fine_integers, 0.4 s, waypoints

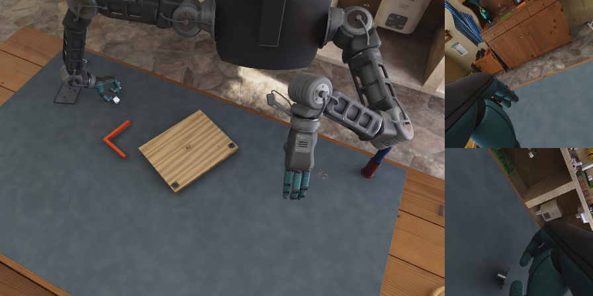R -7 -624 30, 18 39 -90, -91 41 0, 13, tips 17 27 107, 17 67 108, 7 43 74, -10 40 66. L 517 73 416, 0 0 -100, -100 0 0, 96, tips 15 12 123, 21 -106 124, 4 -106 125, -13 -107 122. Base. Camera 944 -47 1172, -54 -6 -84, -11 99 0
-710,-62352,3050,-14903,23112,3355,1312,1735,2711,10659,1713,6709,10828,665,4336,7395,-976,3990,6628,51680,7323,41554,-22227,22193,17,9600,1511,1199,12309,2107,-10567,12423,400,-10621,12529,-1252,-10689,12155,0,0,0

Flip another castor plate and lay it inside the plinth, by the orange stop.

-953,-63228,3041,-13610,21160,4886,1633,1730,2619,10658,1724,6794,10824,663,4336,7404,-980,4000,6581,51679,7335,41512,-22225,22189,21,9600,1511,1199,12309,2108,-10567,12423,400,-10621,12529,-1252,-10689,12155,-18,-1,3
